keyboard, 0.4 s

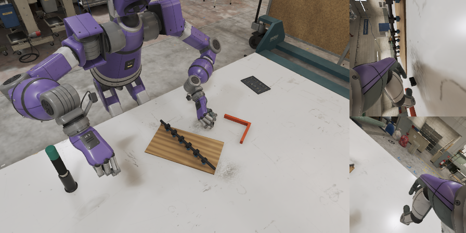R -187 574 389, 0 100 0, 74 0 -68, 21, tips 17 22 106, 17 71 108, 7 44 74, -10 41 66. L 197 817 804, 79 53 -31, 36 0 93, 19, tips 17 -23 106, 17 -70 107, 6 -44 74, -10 -40 66. Base. Camera 1596, 0 69 72, 100 -1 0

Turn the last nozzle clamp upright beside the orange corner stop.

L> f11
